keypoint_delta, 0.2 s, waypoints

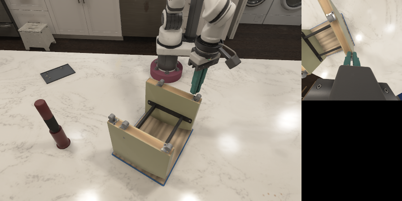R 159 398 438, 0 100 1, 85 0 53, 6. Camera 610, 3 72 69, 100 -4 0

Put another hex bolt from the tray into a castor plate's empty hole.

R500506500506500503496500497
